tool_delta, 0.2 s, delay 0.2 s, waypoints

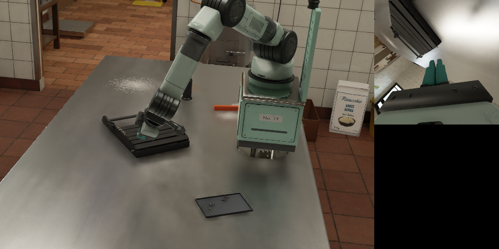R -99 744 1506, -30 73 62, -12 61 -78, 6. Camera 874, 3 42 91, 100 -6 0

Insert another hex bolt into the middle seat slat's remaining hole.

R474458554496529576498
